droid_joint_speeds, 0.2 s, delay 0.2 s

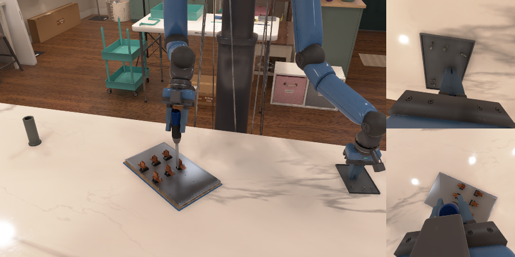R joints -20 -8 114 -10 -76 20, 480 -108 185, 51 2 -86, 0 -100 -2, 35. L joints 39 12 65 -5 -87 150, 363 471 17, -18 -2 -98, 14 -99 0, 3. Torso joints 785. Camera 1369 166 747, -83 -20 -52, -24 97 0

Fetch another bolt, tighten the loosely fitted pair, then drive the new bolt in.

[0.00, -0.01, 0.01, 0.00, 0.00, 0.00, 1.00, 0.00, 0.00, 0.00, 0.00, 0.00, 0.00, 0.94, 0.000]
